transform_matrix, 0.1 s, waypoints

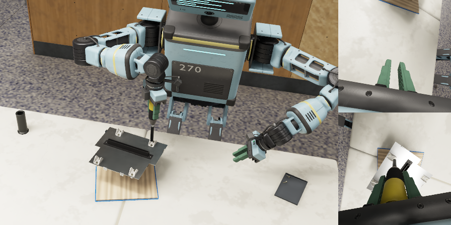R 430 -151 295, 0 0 -100, 83 57 0, 35. L 409 190 125, -6 -65 -76, -97 -12 19, 16. Base. Camera 1718 47 1291, -79 -9 -60, -16 98 7
right matrix: -0.565 0.825 -0.003 0.430 0.825 0.565 -0.001 -0.151 0.001 -0.003 -1.000 0.295; gripper: 0.035
left matrix: 0.216 -0.974 -0.065 0.409 -0.749 -0.123 -0.651 0.190 0.626 0.189 -0.756 0.125; gripper: 0.016
base: 0.000 0.000 0.000

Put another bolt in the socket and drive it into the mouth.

right matrix: -0.565 0.825 -0.003 0.429 0.825 0.565 -0.002 -0.151 0.000 -0.004 -1.000 0.295; gripper: 0.025
left matrix: 0.293 -0.951 -0.100 0.394 -0.905 -0.242 -0.349 0.278 0.308 0.193 -0.932 0.115
